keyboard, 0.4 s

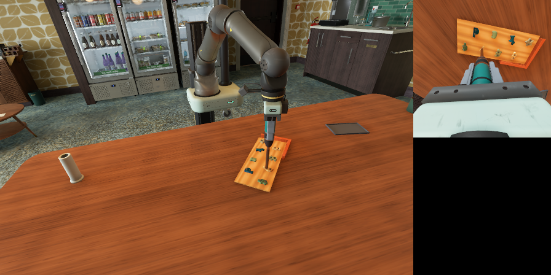R 182 358 580, 2 100 -1, 22 0 98, 33. Base. Camera 522, -4 53 85, 100 8 0

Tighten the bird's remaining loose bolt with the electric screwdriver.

> f3 x10
